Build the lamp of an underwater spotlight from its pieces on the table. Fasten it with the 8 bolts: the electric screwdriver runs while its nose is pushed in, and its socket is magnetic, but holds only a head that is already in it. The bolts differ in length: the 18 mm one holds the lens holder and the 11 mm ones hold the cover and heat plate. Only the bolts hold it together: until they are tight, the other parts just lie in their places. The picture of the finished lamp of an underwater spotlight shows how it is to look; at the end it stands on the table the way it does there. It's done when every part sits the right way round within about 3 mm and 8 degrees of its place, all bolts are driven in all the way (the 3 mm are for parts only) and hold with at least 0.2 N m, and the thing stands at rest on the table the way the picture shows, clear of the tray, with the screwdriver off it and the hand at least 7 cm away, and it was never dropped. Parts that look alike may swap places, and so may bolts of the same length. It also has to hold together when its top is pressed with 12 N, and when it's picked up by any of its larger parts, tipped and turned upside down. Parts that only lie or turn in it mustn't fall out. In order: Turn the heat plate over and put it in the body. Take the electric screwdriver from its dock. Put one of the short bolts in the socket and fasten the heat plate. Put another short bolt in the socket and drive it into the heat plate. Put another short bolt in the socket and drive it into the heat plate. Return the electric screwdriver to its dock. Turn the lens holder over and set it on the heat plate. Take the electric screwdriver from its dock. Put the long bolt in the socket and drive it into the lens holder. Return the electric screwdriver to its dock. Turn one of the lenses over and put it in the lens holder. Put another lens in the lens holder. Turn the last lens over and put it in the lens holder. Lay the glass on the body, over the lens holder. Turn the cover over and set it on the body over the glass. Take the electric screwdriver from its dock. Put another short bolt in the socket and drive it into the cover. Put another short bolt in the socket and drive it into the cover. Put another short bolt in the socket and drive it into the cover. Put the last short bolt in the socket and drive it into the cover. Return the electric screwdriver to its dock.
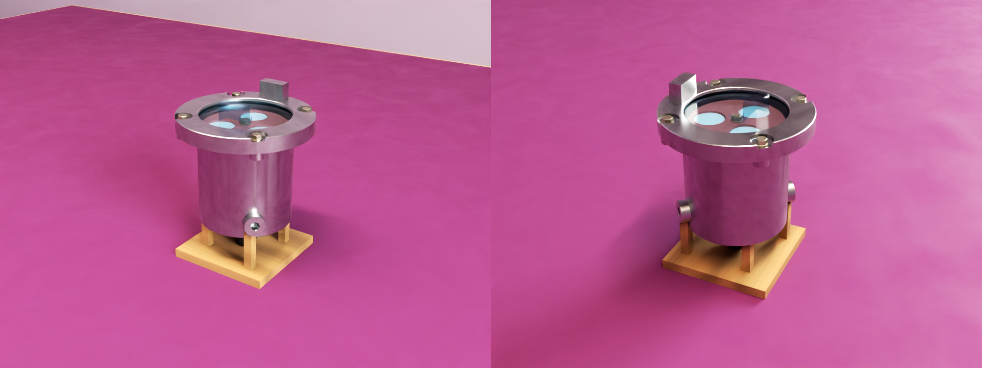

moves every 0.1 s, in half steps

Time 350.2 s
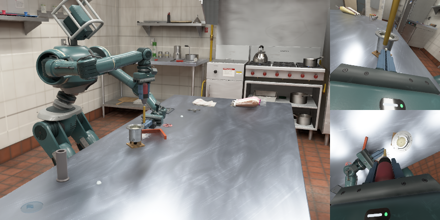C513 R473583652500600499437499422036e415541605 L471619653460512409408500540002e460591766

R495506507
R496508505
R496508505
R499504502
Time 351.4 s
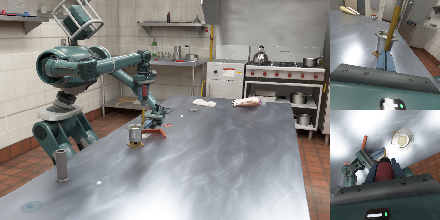C513 R472585654500600499437499422036e415542605 L471619653460512409408500540002e460591766

hold
R500502500
R500504500
R500506500
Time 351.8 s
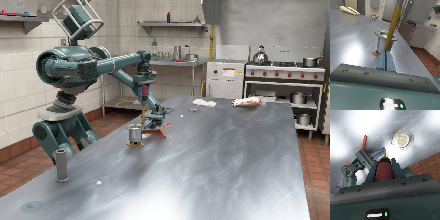C513 R472586654500600499437499422036e415542605 L471620653460512409408500540002e460591766

R500508500
R500508500
R500510500
R500510500
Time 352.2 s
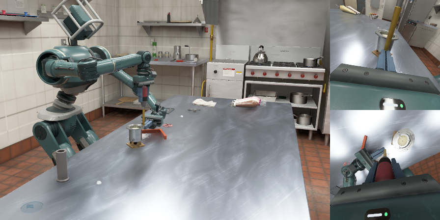C513 R472587654500600499437499422036e415543605 L472620653460513409408500540002e460591766

R499510502
R499512502
R500512500
R500512500 L498492499497500501505
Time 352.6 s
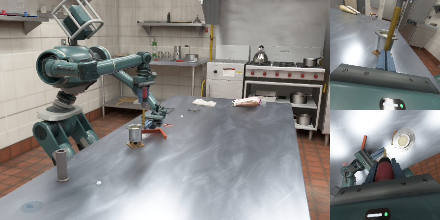C513 R472587654500600499437499422036e415543606 L472620653460513409408500540002e460591766

R500514500 L498492499
R500498500500500500500 L500498500500500500500
hold
hold
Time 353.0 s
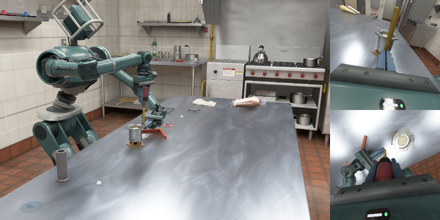C513 R472587653500600499437499422036e415543606 L472620653460513409408500540002e460590766

R499506502
hold
hold
hold
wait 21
